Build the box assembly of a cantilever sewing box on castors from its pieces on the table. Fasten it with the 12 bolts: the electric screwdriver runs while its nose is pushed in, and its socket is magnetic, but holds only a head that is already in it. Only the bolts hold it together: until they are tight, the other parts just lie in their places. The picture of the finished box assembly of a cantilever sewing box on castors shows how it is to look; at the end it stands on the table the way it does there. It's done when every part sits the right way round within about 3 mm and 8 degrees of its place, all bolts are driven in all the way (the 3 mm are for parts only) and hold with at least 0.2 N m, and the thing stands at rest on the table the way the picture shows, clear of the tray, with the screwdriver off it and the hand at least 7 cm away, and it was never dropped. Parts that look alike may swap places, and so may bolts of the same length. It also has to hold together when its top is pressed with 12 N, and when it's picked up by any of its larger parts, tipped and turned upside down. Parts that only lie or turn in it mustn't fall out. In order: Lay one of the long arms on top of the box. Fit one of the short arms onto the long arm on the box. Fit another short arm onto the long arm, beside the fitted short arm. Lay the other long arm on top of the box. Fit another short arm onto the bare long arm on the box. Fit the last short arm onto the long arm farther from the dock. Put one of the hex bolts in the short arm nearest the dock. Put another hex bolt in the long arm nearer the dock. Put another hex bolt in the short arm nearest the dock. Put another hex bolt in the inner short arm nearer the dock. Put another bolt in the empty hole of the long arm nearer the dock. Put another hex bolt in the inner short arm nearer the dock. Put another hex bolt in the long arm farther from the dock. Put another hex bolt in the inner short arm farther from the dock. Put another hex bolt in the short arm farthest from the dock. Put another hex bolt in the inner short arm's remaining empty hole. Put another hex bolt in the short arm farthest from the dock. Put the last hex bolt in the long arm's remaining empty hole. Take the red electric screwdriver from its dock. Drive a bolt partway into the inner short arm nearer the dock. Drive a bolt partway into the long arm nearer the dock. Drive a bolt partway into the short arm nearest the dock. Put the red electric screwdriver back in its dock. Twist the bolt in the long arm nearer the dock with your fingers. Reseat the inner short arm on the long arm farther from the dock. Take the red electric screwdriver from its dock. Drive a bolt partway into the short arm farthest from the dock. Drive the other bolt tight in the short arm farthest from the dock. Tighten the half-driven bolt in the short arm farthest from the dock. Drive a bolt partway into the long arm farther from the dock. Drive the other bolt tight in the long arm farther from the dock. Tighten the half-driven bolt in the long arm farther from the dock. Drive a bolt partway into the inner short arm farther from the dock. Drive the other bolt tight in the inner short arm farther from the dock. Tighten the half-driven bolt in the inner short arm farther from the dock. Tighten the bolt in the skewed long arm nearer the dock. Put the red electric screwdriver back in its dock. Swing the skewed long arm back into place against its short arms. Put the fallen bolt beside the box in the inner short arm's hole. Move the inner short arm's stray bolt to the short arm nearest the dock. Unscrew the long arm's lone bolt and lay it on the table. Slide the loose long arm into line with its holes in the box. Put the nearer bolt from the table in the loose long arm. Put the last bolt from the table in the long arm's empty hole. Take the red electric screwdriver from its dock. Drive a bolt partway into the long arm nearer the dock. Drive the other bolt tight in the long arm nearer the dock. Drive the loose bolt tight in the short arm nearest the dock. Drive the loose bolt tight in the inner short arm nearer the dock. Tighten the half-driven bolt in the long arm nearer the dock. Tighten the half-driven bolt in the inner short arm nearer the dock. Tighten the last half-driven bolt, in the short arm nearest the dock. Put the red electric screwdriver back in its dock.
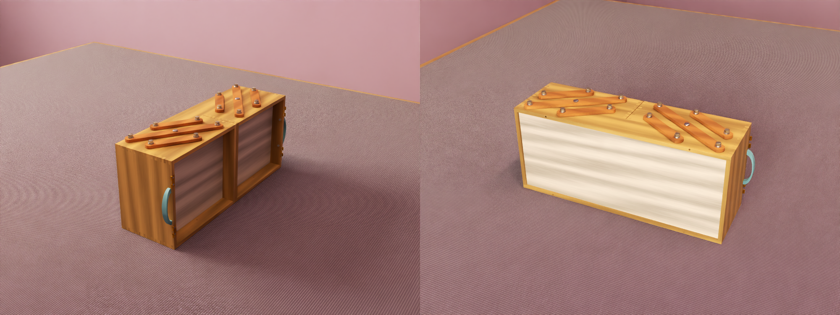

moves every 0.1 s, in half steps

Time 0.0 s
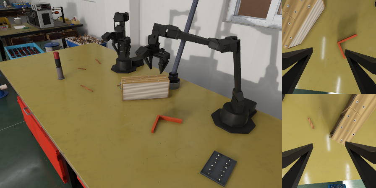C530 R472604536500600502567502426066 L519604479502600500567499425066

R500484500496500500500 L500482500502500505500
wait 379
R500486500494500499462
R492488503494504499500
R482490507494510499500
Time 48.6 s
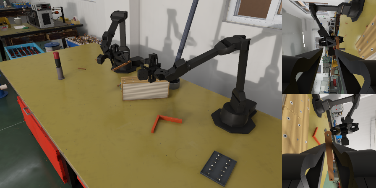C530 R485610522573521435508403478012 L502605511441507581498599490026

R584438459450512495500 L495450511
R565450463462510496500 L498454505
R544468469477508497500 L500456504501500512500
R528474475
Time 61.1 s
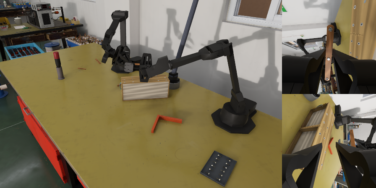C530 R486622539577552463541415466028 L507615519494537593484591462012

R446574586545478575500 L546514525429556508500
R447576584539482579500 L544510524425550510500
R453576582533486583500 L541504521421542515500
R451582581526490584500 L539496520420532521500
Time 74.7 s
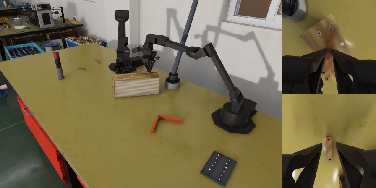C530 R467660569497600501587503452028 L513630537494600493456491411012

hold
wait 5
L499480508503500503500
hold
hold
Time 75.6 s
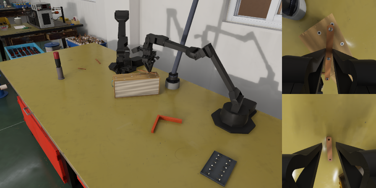C530 R467660569497600501587503452028 L513630537495600493456491411012

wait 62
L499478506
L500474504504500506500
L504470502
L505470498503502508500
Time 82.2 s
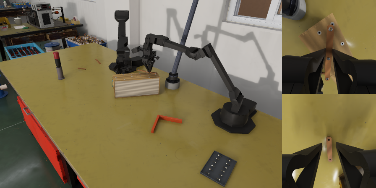C530 R467660569497600502587503452028 L513630537495600493456491411012

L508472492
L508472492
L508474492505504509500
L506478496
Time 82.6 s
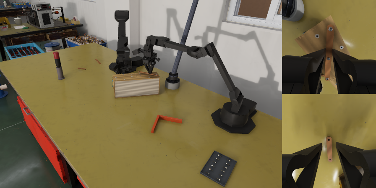C530 R467660569497600502587503452028 L514633536495600492455490411012

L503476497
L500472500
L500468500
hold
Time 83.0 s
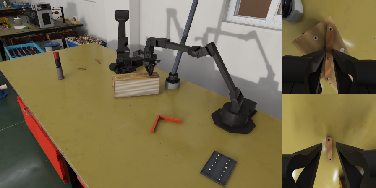C530 R467660569497600502587503452028 L515635536495600492455490411012

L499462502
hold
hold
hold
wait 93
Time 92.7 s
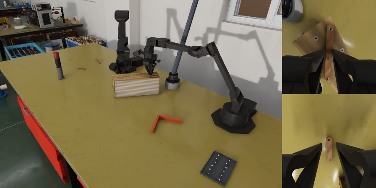C530 R467660570497600502588503452028 L515634536494599492455490411012

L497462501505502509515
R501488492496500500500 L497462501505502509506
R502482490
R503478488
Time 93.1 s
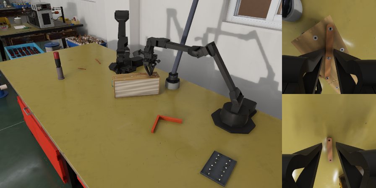C530 R467660570497600502588503452028 L514635536494599492455490411018

L498460504504500506500
R503468484491498500500 L497452501
R504452482491496500500 L496440500506500507500
R509434480491490500500 L496436489
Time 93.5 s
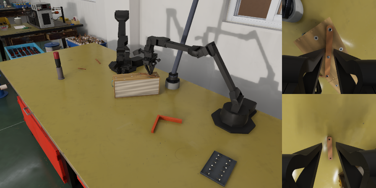C530 R467657570497600502588503452028 L515632535494599491455490411018

R515420476493482501492 L497436472506500507510
R526412470493468501500 L499438447
R540408463496456500500 L503442420
R554408452496442500500 L505456395504496506500
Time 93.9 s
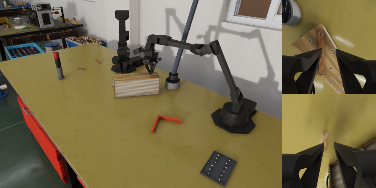C530 R471646567497600502595504468020 L515629528494599492454490412028

R565410443496430500500 L509468377502496505500
R574416437496420500500 L515476364
R579422437498414499500 L521478360502498505500
R581428436498412499500 L526478358502498505500
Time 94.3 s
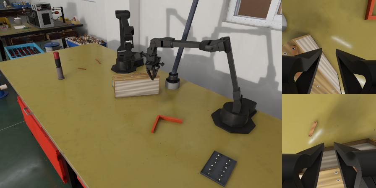C530 R482634558496600501599504512020 L518629508495599491455490411028

R581432436498414499500 L527478361502496505500
R582438434498414499500 L531480363500496504500
R582444434498414499500 L532484365
R581450436496414498500 L534486364500498504500
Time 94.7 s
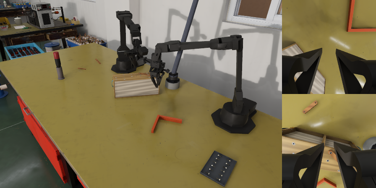C530 R494627549496600500582503557020 L523630486496599490456490411028

R579456437496416498500 L536490361501496503500
R574468441496422498500 L539492360
R567482449496432498500 L542492361501496503500
R555496461496446498500 L546492367501496503500
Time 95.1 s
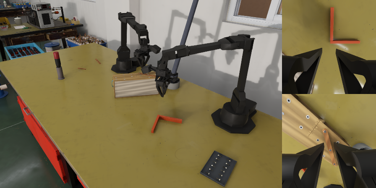C530 R504624540496600499551502586020 L529632464498599490456490411028

R541504472496460498500 L550492373499496502500
R526508481496474498500 L554492375
R516510489496486498500 L555494378498496504500
R510506493 L557494377499496502500
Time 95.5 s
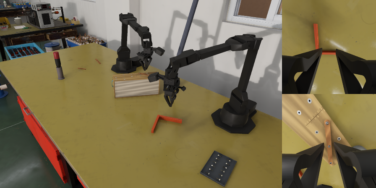C530 R507627538496600500539502592020 L537633447500599490457491410028

L560492376499494502500
R506498501498496499500 L564494377499494502500
L567498379499494502500
L567504383500496500500
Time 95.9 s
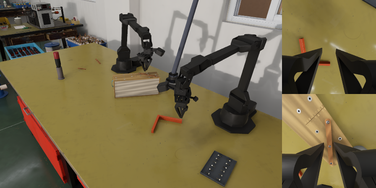C530 R507628538496600499538502592020 L548635425503600490459492409028

R505494502 L570508387500496500500
L569508389500494500500
L572510388
L575512387500494500500
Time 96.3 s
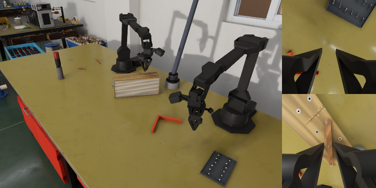C530 R507628538496600499538502592020 L558636410504600491460493409028

L579512386
L583510388500494500500
L581508387
L581506387499494502500
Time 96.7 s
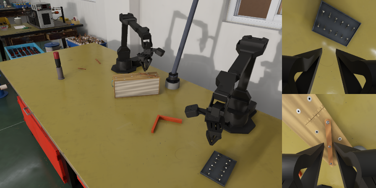C530 R507628538496600499538502592020 L573640391506600493461496408028

L584506386
L587508388499494502500
L589510389497494501500
L590510391
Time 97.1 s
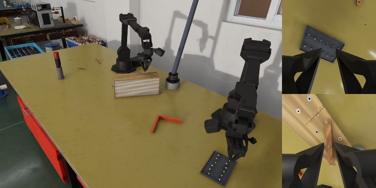C530 R507628538496600499538502592020 L587644375507600495464498407028

L592508392497496501500
L595508396497496501500
L596506398498494499500
L596508403
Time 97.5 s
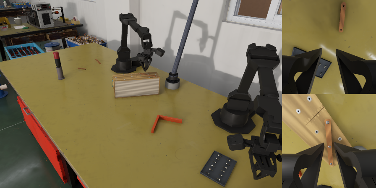C530 R507628538496600499538502592020 L602648360508600496465499406028

L596512407498494499500
L590518415
L582524425496496500500
L564526441
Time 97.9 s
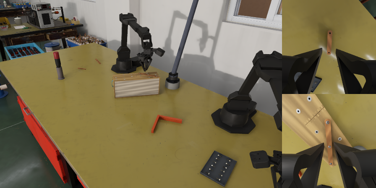C530 R507629538496600499538502592020 L616653349508600497467500406028

L546528455496498500500
L529522465
L515512472
L508500477493500501500
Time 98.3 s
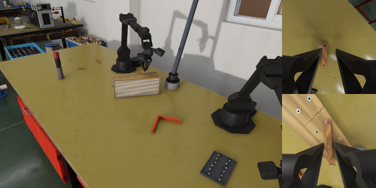C530 R507629538496600499538502592020 L621659345508600498468501405028

hold
hold
hold
hold
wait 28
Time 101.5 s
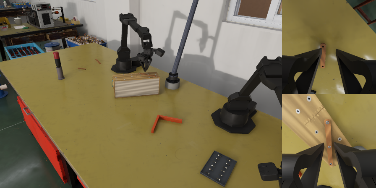C530 R507629538496600499538502592020 L621659344508600497468500405028

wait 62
R505492498 L499484493
R505500498497498501500 L497482497494500499500
R505508498 L494486504
R504516500499498502500 L492490512492502499500
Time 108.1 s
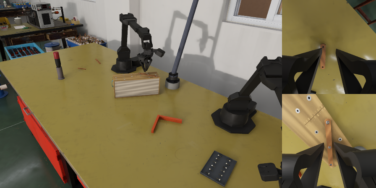C530 R507629538496600499538502593020 L621660344508600497468500405028

R504520502499496502500 L492494514
R504522500 L490496513491502500500
R506516501499498502500 L491500509496500500500
R506510501 L493504506
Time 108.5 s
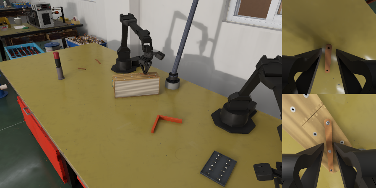C530 R507634538494600500537502593020 L620664348509600497467500406028

R506502501 L495500502497500501500
hold
hold
R504494500496498498489 L495492498497502501481
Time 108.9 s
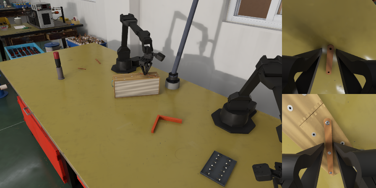C530 R507635538494600500537502593020 L620665349509600497468500405028

hold
hold
hold
hold
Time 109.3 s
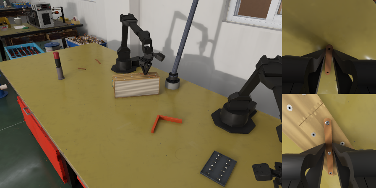C530 R507635538494600500537502593012 L620665349509600497467500405012

R504492500498498499496
L495492496496502500496
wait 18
R505490498
R504476495495500498500
R505460494493500497500
R500444491491506496500
R494432489488514497500
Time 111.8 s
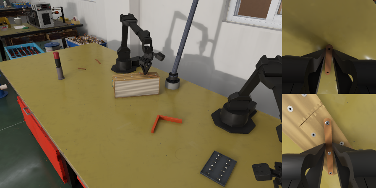C530 R507634538494600501537501593012 L620665349509600497467500405012

R483428488488528497500
R470432489489542495500
R458442486489558495500
R447454485489570495500
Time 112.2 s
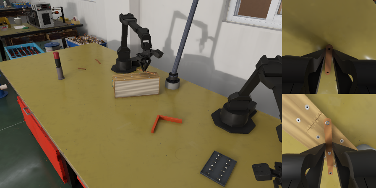C530 R505629538494600501550503586012 L620665349509600497467500405012

R446462485489580495500
R444468484487584494500
R443472486489586495500
R443474486489588495500
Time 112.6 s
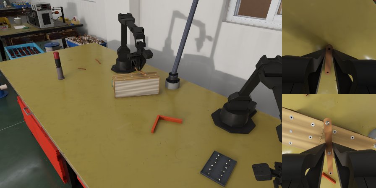C530 R496627535495600501586504551012 L620665349509600497467500405012

R443476486491588496500
R443476486490588498500
R443478486490586498500
R444478484490586498500
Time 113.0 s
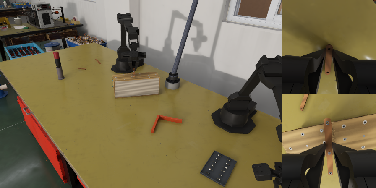C530 R488627533495600501600505503012 L620665349509600497467500405012

R442480483490586498500
R442482483492586499500
R446488485493580497500
R451494487493572497500
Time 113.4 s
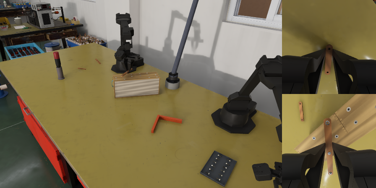C530 R479627532496600501590505457012 L620665349509600497467500405012

R460500487495558498500
R470504489496544500500
R479508493497528501500
R486506496496518500500
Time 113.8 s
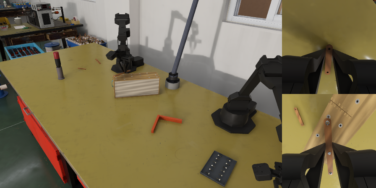C530 R474628530496600501575503434012 L620665349509600497467500405012

R490504498
hold
hold
R495492498498502499500
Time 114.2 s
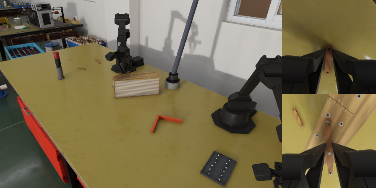C530 R473630530496600501573503431012 L620665349509600497467500406012

hold
hold
R495490498
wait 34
R501486498496500500500
R506484501494500499500
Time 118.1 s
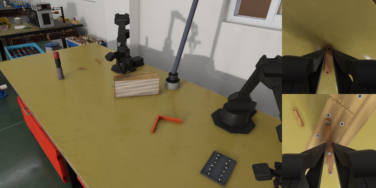C530 R473630530496600501572504431012 L620665349509600497467500406012

R514486504491498500500
R518490508
R522492510
R520496509491498500500
